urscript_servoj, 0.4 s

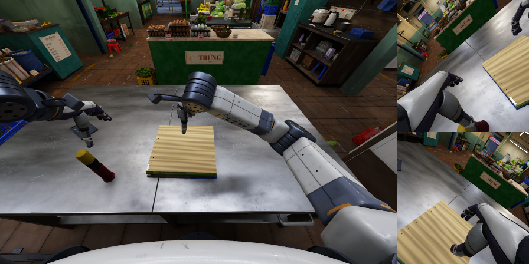R joints 69 13 -61 112 41 -101 70, 500 61 232, -1 15 -99, 98 18 2, 69, tips 15 5 125, 24 89 125, 6 89 125, -10 40 66, -21 39 60. L joints 74 87 -55 134 75 -79 48, 429 330 267, 0 0 -100, -100 0 0, 96, tips 15 12 123, 21 -106 124, 4 -106 125, -13 -107 122, -28 -104 102. Torso joints 638. Base. Head 0 48. Camera 129 0 588, 67 0 -74, 0 -100 0
servoj([1.2072, 0.2233, -1.0636, 1.9558, 0.7219, -1.7608, 1.2232]) # right
rq_move(71) # right
set_thumb([0.015, 0.005, 0.125]) # right
set_index([0.024, 0.089, 0.125]) # right
set_middle([0.006, 0.089, 0.125]) # right
set_ring([-0.010, 0.040, 0.066]) # right
set_little([-0.021, 0.039, 0.060]) # right
servoj([1.2938, 1.5192, -0.9645, 2.3439, 1.3172, -1.3773, 0.8366]) # left
rq_move(0) # left
set_thumb([0.015, 0.012, 0.123]) # left
set_index([0.021, -0.106, 0.124]) # left
set_middle([0.004, -0.106, 0.125]) # left
set_ring([-0.013, -0.107, 0.122]) # left
set_little([-0.028, -0.104, 0.102]) # left
set_torso([0.638])
set_base([0.000, 0.000, 0.0000])
set_head([0.0005, 0.8368])

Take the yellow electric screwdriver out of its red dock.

servoj([1.3952, 0.2233, -1.2047, 2.0483, 0.8954, -1.8378, 1.3175]) # right
rq_move(70) # right
set_thumb([0.015, 0.005, 0.124]) # right
set_index([0.024, 0.090, 0.125]) # right
set_ring([-0.010, 0.040, 0.067]) # right
set_little([-0.021, 0.038, 0.060]) # right
servoj([1.2925, 1.5176, -0.9656, 2.3440, 1.3147, -1.3773, 0.8369]) # left
set_base([0.000, 0.000, -0.0002])
